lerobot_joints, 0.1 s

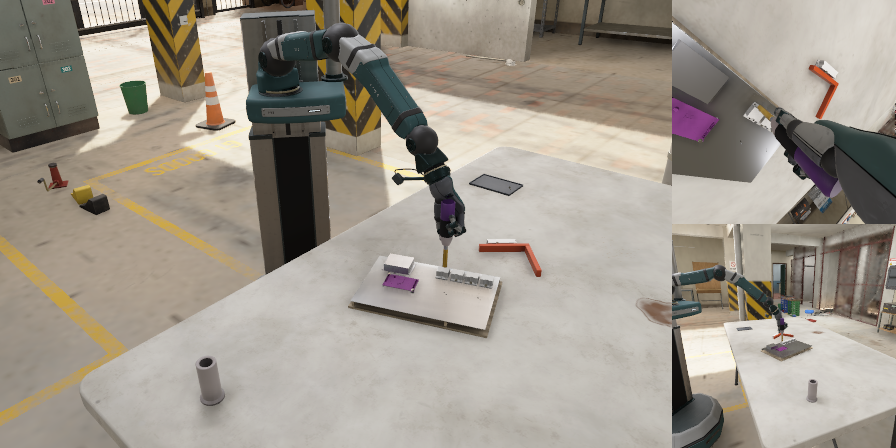R joints -35 69 59 14 -109, 717 415 151, 86 -9 -51, -30 71 -63, 0, tips 72 92 78, 22 51 85, 5 42 72. Torso joints 716. Base. Camera 1847 144 815, -88 1 -48, 3 100 -4
{"j1.pos": -34.9, "j2.pos": 69.2, "j3.pos": 58.5, "j4.pos": 14.0, "j5.pos": -109.1, "grip.pos": 0, "thumb_x.pos": 71.6, "thumb_y.pos": 92.3, "thumb_z.pos": 77.8, "index_x.pos": 22.0, "index_y.pos": 50.6, "index_z.pos": 84.8, "middle_x.pos": 4.7, "middle_y.pos": 41.8, "middle_z.pos": 72.2, "t1.pos": 716.0, "forward.pos": 0.0, "left.pos": 0.0, "turn_left.pos": 0.0}

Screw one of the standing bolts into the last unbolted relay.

{"j1.pos": -34.8, "j2.pos": 69.4, "j3.pos": 58.1, "j4.pos": 14.4, "j5.pos": -109.1, "grip.pos": 0, "thumb_x.pos": 64.0, "thumb_y.pos": 95.6, "thumb_z.pos": 79.5, "index_x.pos": 22.0, "index_y.pos": 49.2, "index_z.pos": 79.4, "middle_x.pos": 5.0, "middle_y.pos": 43.2, "middle_z.pos": 65.5, "t1.pos": 715.9, "forward.pos": 0.0, "left.pos": 0.0, "turn_left.pos": 0.0}
